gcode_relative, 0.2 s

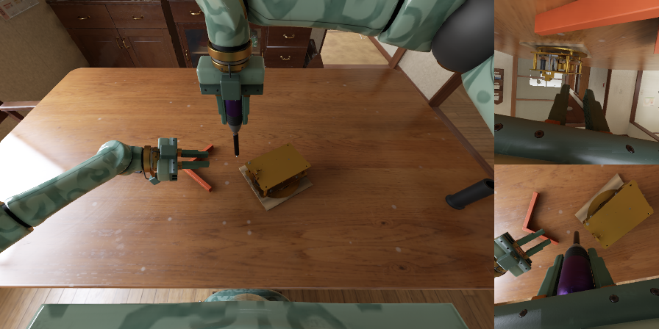R 489 27 253, 0 0 -100, 0 -100 0, 34. L 492 123 95, 21 -93 -30, 98 18 11, 22. Base. Head 0 55. Camera 165 1 537, 57 0 -82, 0 -100 0

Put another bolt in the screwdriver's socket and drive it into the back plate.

T1 G91 G1 X-0.5 Y-35.6 Z0.9 A0.0 B0.0 C0.0 S0.0
T2 G91 G1 X7.2 Y35.8 Z-7.6 A10.1 B-2.9 C-2.6 S21.7
